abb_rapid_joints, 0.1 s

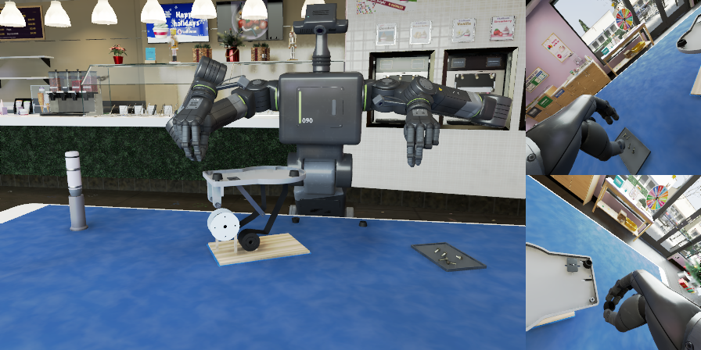R joints 68 38 -38 95 40 -99 41, 586 -268 233, -2 0 -100, 98 -19 -2, 14, tips 15 30 124, 24 58 125, 6 60 125, -10 42 58, -21 41 52. L joints 72 67 -63 129 44 -70 59, 490 247 214, 26 -2 -96, -96 7 -26, 36, tips 15 -21 125, 24 -72 126, 6 -72 125, -10 -40 66, -21 -39 60. Torso joints 250. Base. Camera 1548 63 381, -97 -17 -20, -18 98 -1
T_ROB_R: MoveAbsJ [68.2,37.8,-37.8,95.2,40.1,-99.4,41.0], vmax, fine, tool0;
T_ROB_R: g_MoveTo 13.6;
T_ROB_R: Set_thumb [15.2,30.3,124.3];
T_ROB_R: Set_index [23.5,57.8,125.4];
T_ROB_R: Set_middle [6.2,60.1,124.9];
T_ROB_R: Set_ring [-10.3,42.1,57.7];
T_ROB_R: Set_little [-21.3,40.7,52.5];
T_ROB_L: MoveAbsJ [72.3,67.2,-62.6,128.6,44.4,-70.5,58.5], vmax, fine, tool0;
T_ROB_L: g_MoveTo 36.2;
T_ROB_L: Set_thumb [14.8,-21.1,124.7];
T_ROB_L: Set_index [24.1,-72.2,125.6];
T_ROB_L: Set_middle [6.4,-72.4,125.3];
T_ROB_L: Set_ring [-9.9,-39.8,66.1];
T_ROB_L: Set_little [-21.1,-38.6,59.7];
Set_torso [249.6];
Set_base [0.0,0.0,0.0];

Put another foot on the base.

T_ROB_R: MoveAbsJ [68.2,36.5,-38.5,93.8,40.0,-97.3,39.2], vmax, fine, tool0;
T_ROB_R: g_MoveTo 0.2;
T_ROB_R: Set_thumb [15.9,36.6,123.0];
T_ROB_R: Set_index [22.8,54.3,124.3];
T_ROB_R: Set_middle [6.1,57.6,123.8];
T_ROB_R: Set_ring [-10.5,42.4,57.3];
T_ROB_R: Set_little [-20.9,40.7,52.6];
T_ROB_L: MoveAbsJ [72.3,67.3,-62.5,128.6,44.4,-70.4,58.6], vmax, fine, tool0;
T_ROB_L: g_MoveTo 36.7;
T_ROB_L: Set_thumb [15.2,-20.6,124.7];
T_ROB_L: Set_index [24.1,-72.4,125.7];
T_ROB_L: Set_middle [6.4,-72.9,125.7];
T_ROB_L: Set_little [-20.9,-38.6,59.8];
